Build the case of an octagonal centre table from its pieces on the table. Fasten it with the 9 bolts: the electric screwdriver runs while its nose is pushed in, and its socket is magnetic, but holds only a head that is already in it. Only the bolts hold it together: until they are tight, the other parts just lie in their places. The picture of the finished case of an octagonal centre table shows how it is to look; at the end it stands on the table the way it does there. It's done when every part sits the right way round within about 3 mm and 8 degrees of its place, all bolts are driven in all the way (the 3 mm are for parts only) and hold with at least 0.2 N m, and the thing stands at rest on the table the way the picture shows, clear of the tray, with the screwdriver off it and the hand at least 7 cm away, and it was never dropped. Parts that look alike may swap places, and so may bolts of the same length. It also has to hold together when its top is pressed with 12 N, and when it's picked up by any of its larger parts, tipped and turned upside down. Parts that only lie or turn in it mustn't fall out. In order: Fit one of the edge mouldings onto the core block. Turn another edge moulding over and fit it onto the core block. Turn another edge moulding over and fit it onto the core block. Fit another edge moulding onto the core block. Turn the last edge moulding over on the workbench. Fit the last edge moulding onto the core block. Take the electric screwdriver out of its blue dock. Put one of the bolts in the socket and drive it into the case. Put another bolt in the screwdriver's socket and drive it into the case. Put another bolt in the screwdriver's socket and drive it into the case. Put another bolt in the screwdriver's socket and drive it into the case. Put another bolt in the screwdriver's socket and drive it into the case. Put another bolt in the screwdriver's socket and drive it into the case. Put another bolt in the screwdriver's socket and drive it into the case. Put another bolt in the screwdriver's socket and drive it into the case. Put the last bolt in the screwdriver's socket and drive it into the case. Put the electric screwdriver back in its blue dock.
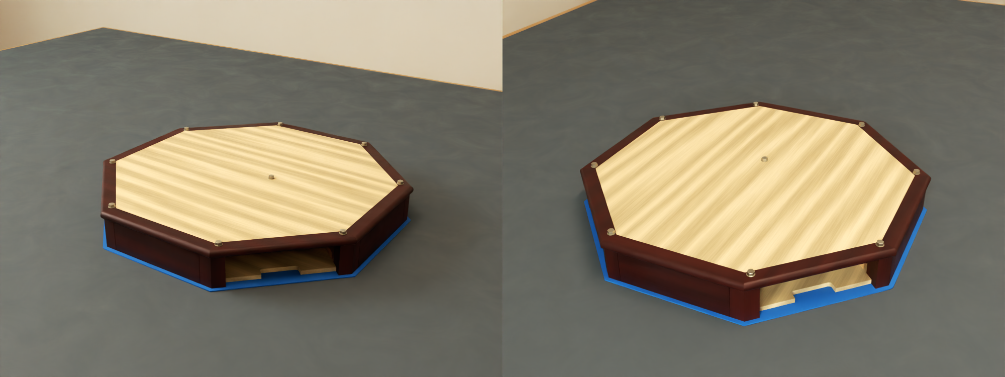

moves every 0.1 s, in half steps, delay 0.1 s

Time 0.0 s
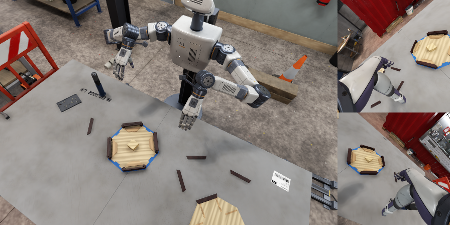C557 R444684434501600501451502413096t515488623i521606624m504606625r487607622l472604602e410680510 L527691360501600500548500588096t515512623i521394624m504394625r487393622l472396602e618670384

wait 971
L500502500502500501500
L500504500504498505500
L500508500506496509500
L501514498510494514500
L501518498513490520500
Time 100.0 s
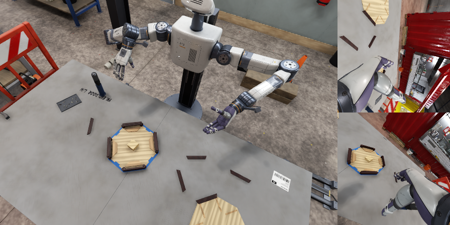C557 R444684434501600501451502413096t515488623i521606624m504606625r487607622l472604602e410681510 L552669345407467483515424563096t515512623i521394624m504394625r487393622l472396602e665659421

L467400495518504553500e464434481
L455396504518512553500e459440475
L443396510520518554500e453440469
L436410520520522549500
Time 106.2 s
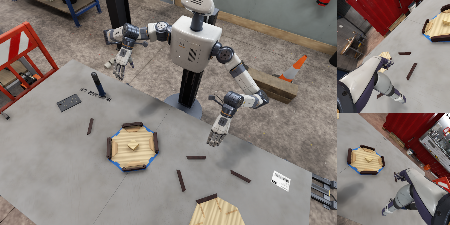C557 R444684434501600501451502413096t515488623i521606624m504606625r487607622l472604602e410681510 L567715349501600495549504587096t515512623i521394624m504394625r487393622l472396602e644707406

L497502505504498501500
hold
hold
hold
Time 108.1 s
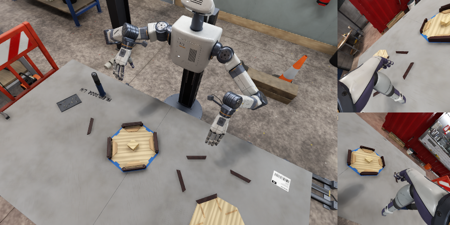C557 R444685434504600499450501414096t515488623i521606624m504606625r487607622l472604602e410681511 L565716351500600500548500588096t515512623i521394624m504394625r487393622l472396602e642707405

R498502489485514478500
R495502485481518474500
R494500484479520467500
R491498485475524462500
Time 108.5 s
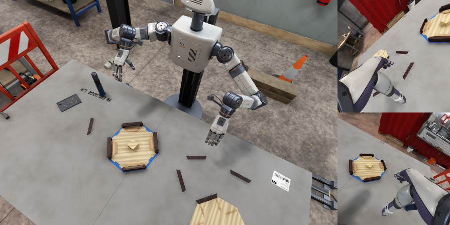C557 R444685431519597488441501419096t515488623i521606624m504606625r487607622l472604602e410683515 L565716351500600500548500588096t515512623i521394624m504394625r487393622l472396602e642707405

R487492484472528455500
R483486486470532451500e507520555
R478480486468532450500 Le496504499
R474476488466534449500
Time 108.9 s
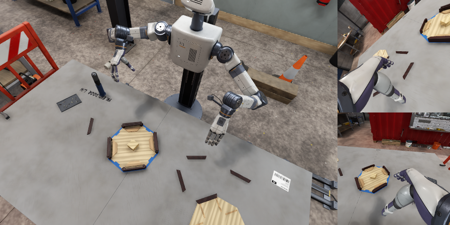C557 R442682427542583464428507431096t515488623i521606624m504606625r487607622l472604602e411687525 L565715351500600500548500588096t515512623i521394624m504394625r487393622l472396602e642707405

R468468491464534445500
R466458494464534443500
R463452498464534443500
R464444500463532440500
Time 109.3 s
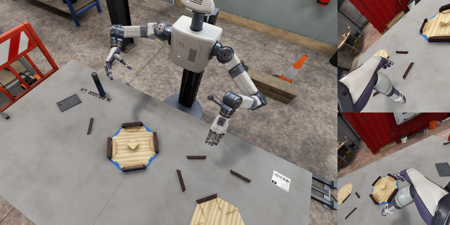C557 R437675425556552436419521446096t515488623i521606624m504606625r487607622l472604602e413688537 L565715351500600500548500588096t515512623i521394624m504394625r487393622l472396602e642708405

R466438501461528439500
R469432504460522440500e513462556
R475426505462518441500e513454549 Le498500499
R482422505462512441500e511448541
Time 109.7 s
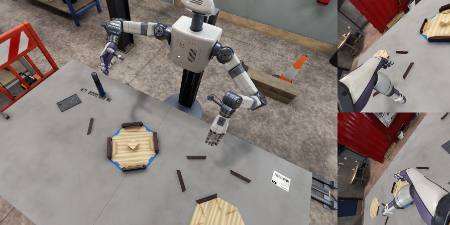C557 R430661424556509418422541452096t515488623i521606624m504606625r487607622l472604602e416683549 L565716351500600500548500588096t515512623i521394624m504394625r487393622l472396602e642708405

R492420502462506441500e511440531 Le501494503
R502424501464498443500
R512422496466492442500e505438511
R520426494468484443500e503436502 Le500500500
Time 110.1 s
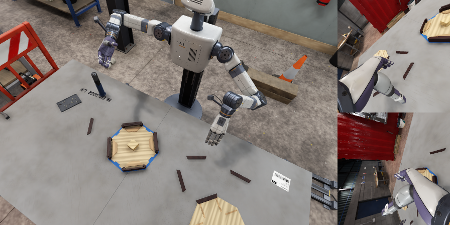C557 R429644425549467419441555441096t515488623i521606624m504606625r487607622l472604602e418672555 L565715351500600500548500588096t515512623i521394624m504394625r487393622l472396602e642708405

R533430490471478445500
R542440487475472443500e499444480
R548438486479468445500e498446475
R549452487482466447500e495458468
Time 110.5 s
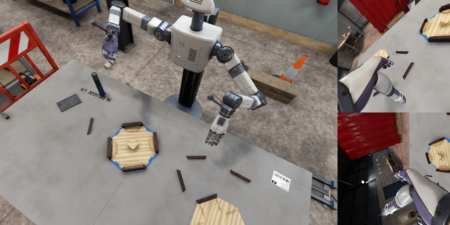C557 R435629423541436435474560424096t515488623i521606624m504606625r487607622l472604602e418659554 L565715351500600500548500588096t515512623i521394624m504394625r487393622l472396602e642708405

R552456486484462449500e495458463
R552462486487460451500
R550470485489460455500e493470460
R548474489491462458500
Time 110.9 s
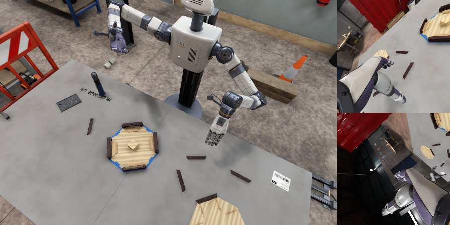C557 R445620421530417452515553417096t515488623i521606624m504606625r487607622l472604602e417651547 L565716351500600500548500588096t515512623i521394624m504394625r487393622l472396602e642708405

R542480491494464462500e492484461
R538482494496464466500
R532488495496468469500e494492465
R528490494498472475500
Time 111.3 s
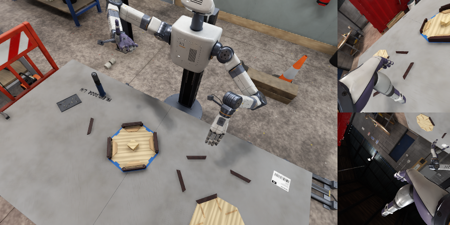C557 R453616420518409462548542423096t515488623i521606624m504606625r487607622l472604602e416646540 L565715351500600500548500588096t515512623i521394624m504394625r487393622l472396602e642708405

R522494495499478480500
R517494497498482484500e496498481
R513496499498488489500
R506498499499494494500
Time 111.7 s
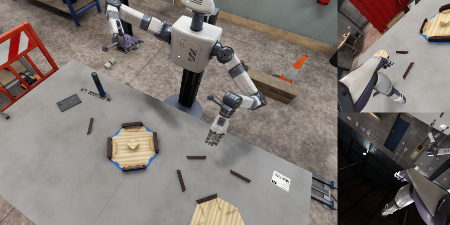C557 R457614419510407465564533431096t515488623i521606624m504606625r487607622l472604602e415645534 L565715351500600500548500588096t515512623i521394624m504394625r487393622l472396602e642708405

hold
hold
R501500503500500500500
hold
R500500500
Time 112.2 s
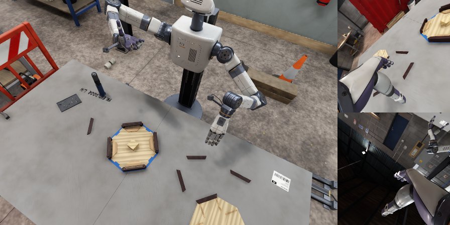C557 R457614419510407466565532432096t515488623i521606624m504606625r487607622l472604602e415645533 L565715351500600500548500588096t515512623i521394624m504394625r487393622l472396602e642708405

hold
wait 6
R497500501501500498500
R490498501502500494500
R478498505503502488500
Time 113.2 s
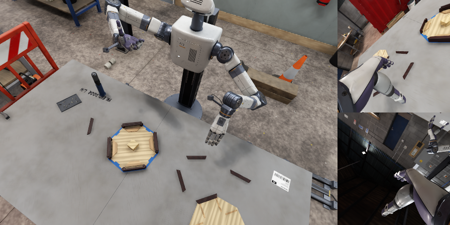C557 R457614419509407465566532432096t515488623i521606624m504606625r487607622l472604602e415645533 L565716351500600500548500588096t515512623i521394624m504394625r487393622l472396602e642708405

R461496508505502482500
R446496513506504473500e501510527
R432498515507504464500
R422502521510504456500e504518538
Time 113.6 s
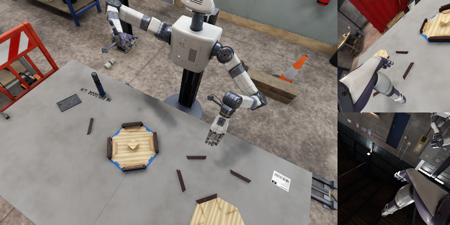C557 R448613421494408462569524431096t515488623i521606624m504606625r487607622l472604602e415647537 L565715351500600500548500588096t515512623i521394624m504394625r487393622l472396602e642708405

R410508525509504446500
R399512530508502436500e505534547
R393524532508500429500
R390536536506498422500e508550546
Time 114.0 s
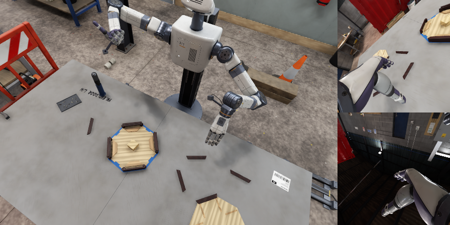C557 R428615426460419457572501431096t515488623i521606624m504606625r487607622l472604602e416653545 L565716351500600500548500588096t515512623i521394624m504394625r487393622l472396602e642708405

R394552538501494415500
R402566536497490407500e506564538
R414580529495486401500
R432592520493480397500e507574522
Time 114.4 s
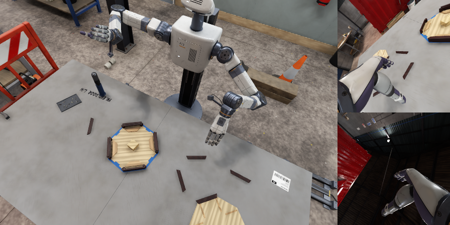C557 R407627433424455453564459435096t515488623i521606624m504606625r487607622l472604602e417665553 L565715351500600500548500588096t515512623i521394624m504394625r487393622l472396602e642708405

R454602508490476395500e507586512 Le498506496
R478608493488470391500e507590500
R508608477484464386500e506588487
R532612466484460386500e505592474
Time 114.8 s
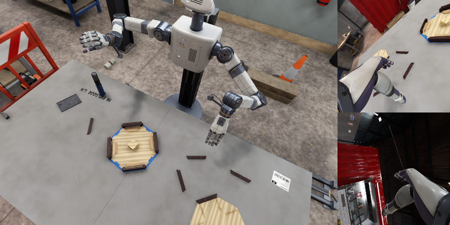C557 R399649433421510439529420448096t515488623i521606624m504606625r487607622l472604602e419680556 L565715351500600500548500588096t515512623i521394624m504394625r487393622l472396602e642708405

R546594459487464396500e503582466
R547582454492472404500e502572456
R529580459503486416500e501560451
R501590472520504429500e500550450
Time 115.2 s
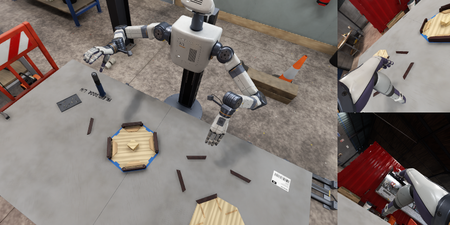C557 R408669424459548423478412457096t515488623i521606624m504606625r487607622l472604602e419697550 L565715351500600500548500588096t515512623i521394624m504394625r487393622l472396602e642708405

R476602489540516447500e499536451
R469604504554516461500e497522457
R477602513560512470500e496514462
R493592522559504476500e495510463
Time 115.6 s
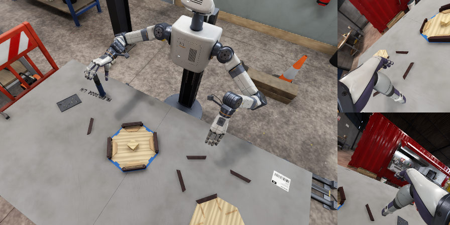C557 R405690423475579443447440440096t515488623i521606624m504606625r487607622l472604602e419705540 L565716351500600500548500588096t515512623i521394624m504394625r487393622l472396602e642708405

R508580524555498479500e496510466
R519568526552492479500e496508466
R523554527547488483500e496504469
R526544526541486484500
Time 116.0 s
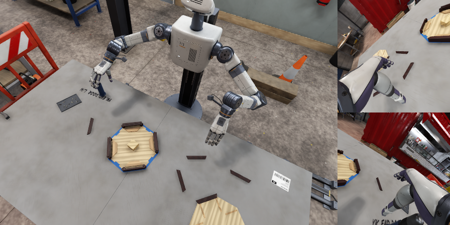C557 R407706429489596476442474423096t515488623i521606624m504606625r487607622l472604602e419707533 L565715351500600500548500588096t515512623i521394624m504394625r487393622l472396602e642708405

R523534523535486487500e496502476
R521524519527486489500
R517518514520488492500e501506484
R511508512513492494500
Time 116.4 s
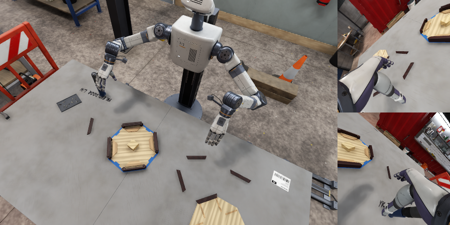C557 R412712434499600497449497414096t515488623i521606624m504606625r487607622l472604602e418708529 L565716351500600500548500588096t515512623i521394624m504394625r487393622l472396602e642708405

R507504507
hold
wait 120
Lm500501500
Li498500500m500512501r500507501l500501501
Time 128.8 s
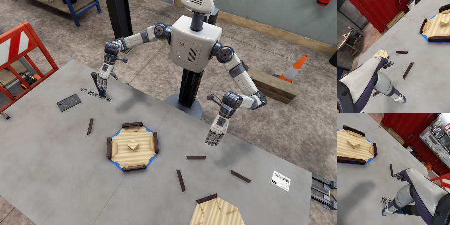C557 R413713436501600501451501413096t515488623i521606624m504606625r487607622l472604602e418708528 L565715351500600500548500588096t515512623i521394624m504394625r487393622l472396602e642708405

Li496500500m500543488r500533498l502518507
Li495500500m501557464r502561474l505549500
Lm502542455r502553453l507562474
Li498500500m502518467r504528453l505541454
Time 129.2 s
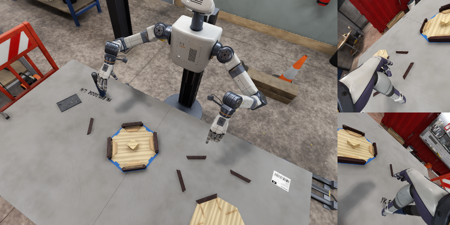C557 R413713436501600501451501413096t515488623i521606624m504606625r487607622l472604602e418708528 L565715351500600500548500588076t515512623i517395624m505447601r487446607l474434607e642708405

Lr502506474l503513460
Lm500502493r500501492l500500481
Lr500500495l501500494
Lm500500497
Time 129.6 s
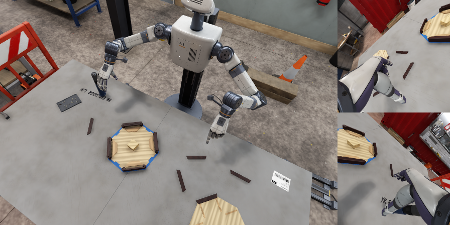C557 R413713436501600501451501413096t515488623i521606624m504606625r487607622l472604602e418708528 L565715351500600500548500588072t515512623i515394624m506457576r490460570l478461561e642708405

Lr500500498
Lr500500499
Lr500500499
Rm500499500
Ri498500500m500488501r500494501l500499501
Ri496500500m500457488r500467498l502482507
Ri495500500m501443464r502439474l505451500
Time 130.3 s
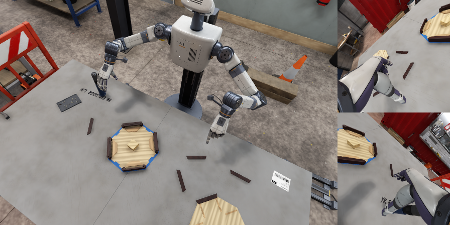C557 R413713436501600501451501413096t515488623i521606624m504603626r488605622l472604602e418708528 L565715351500600500548500588072t515512623i515394624m506456574r490460566l479461560e642708405

Rm502458455r502446453l507438474
Ri498500500m502482467r504472453l505458452
Rr502495473l503486463
Rm500498493r500499489l500502483
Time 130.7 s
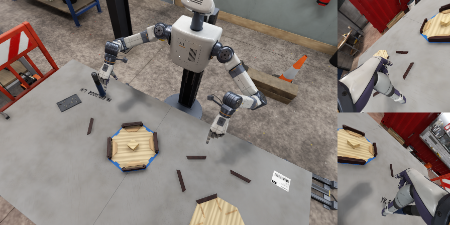C557 R413713436501600501451501413072t515488623i516604624m506545582r490541578l478538579e418708528 L565715351500600500548500588072t515512623i515394624m506456574r490460566l479461560e642708405

Rr500500495l501501494
Rm500500497
hold
hold
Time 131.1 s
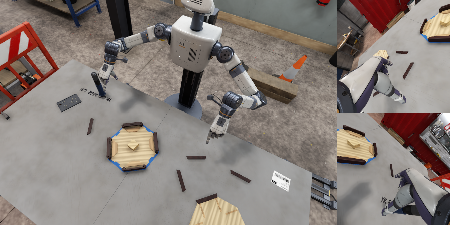C557 R413713436501600501451501413072t515488623i515606624m506543575r490540567l479539560e418708528 L565715351500600500548500588072t515512623i515394624m506456574r490460566l479461560e642708405

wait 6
L498504499t500489502i500511502
L494514494500496500500
L492526490500492500500t500487501i500513500
L491536485500488500500t500491496i500511492
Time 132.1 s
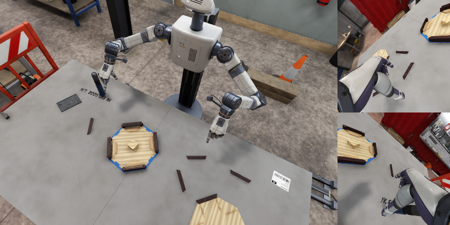C557 R413713436501600501451501413072t515488623i515606624m506544574r490540566l479539560e418708528 L565717350500600500547500589057t515502625i515405626m506456574r490460566l479461560e642708405

L489546481500486500500t500491492i500511487
L485554476500482500500t500490486i501511484
L483560475500480500500t501490486i501510490
L483564475500478500500t501488489i501509495
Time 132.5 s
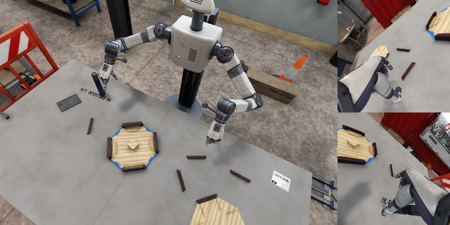C557 R413713436501600501451501413072t515488623i515606624m506544574r490540566l479539560e418708528 L562726346500600500537500593034t516488614i516422610m506456574r490460566l479461560e639712405

L485564476500478500500t500495495i500502499
L483564475498480499500t500497498i500503499
L481564474498480499500t500498499
L480564472500480500500t500492498i501509497m500500497r500500498l500499498
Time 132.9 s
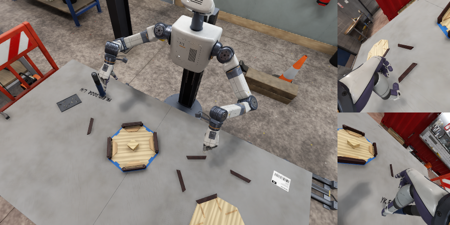C557 R413713436501600501451501413072t515488623i515606624m506544574r490540566l479539560e418708528 L559739341500600500523500597024t516480606i517428607m506456574r490460566l479461560e633718406

L480564472500478500500t501485496i502514494r500500497l500500497
L480562472498478499500t502483495i503516493m500500497r500500497l501500497
L481560474498480499500t500504502i498493503m500500502r500500501l500500502
L485558478500482500500i498488506l500500502
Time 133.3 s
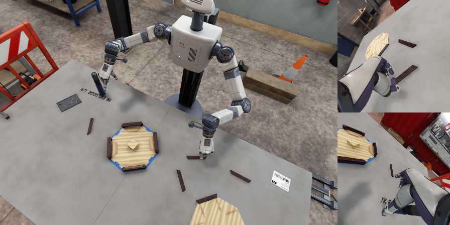C557 R413713436501600501451501413072t515488623i515606624m506544574r490540566l479539560e418708528 L555752335501600500509499600000t518465602i519443601m506456571r490460564l479461557e625724406

L489552483499486502500i498488505
L492544490497490501500l500500501
R500500500 L496536495498494499500t500502500
L498528499
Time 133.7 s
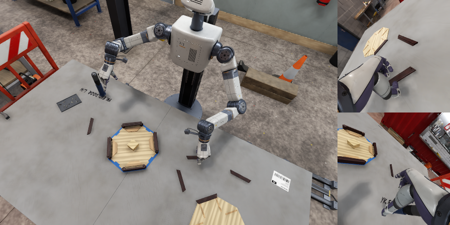C557 R413713436501600501451501413072t515488623i515606624m506544574r490540566l479539560e418708528 L553762332500600500500500600019t517476606i517429608m506456574r490460566l479461559e620728407

L500520500
hold
hold
hold
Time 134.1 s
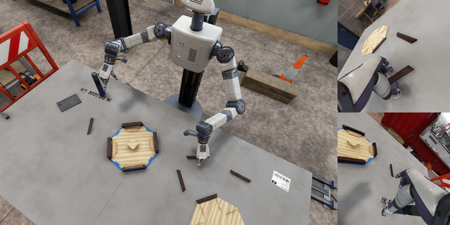C557 R413713436501600501451501413072t515488623i515606624m506544574r490540566l479539560e418708528 L553765332501600500499500600020t517477606i517429608m506456574r490460566l479461560e619730408

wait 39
L500504500
L500510500
L500514500
L500512500
L500508500
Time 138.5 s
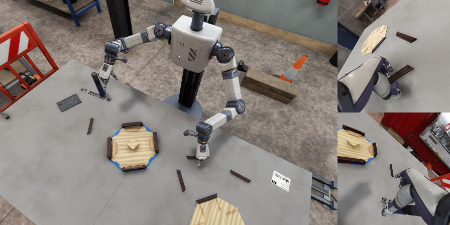C557 R413713436501600501451501413072t515488623i515606624m506544574r490540566l479539560e418708528 L553766332500600500499500600020t517477606i517429608m506456574r490460566l479461560e619730408

hold
L500504500
hold
L500502500t500495500i500505500
hold
Lt501496500
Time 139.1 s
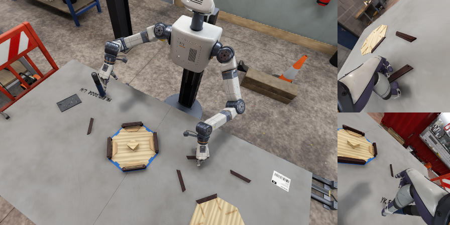C557 R413713436501600501451501413072t515488623i515606624m506544574r490540566l479539560e418708528 L553767332500600500499500600018t517476606i517430607m506456574r490460566l479461560e619730409

Lt501498500i501504500
Li501504501
L500500500t500498500i500504501
Lt500497500i500504500
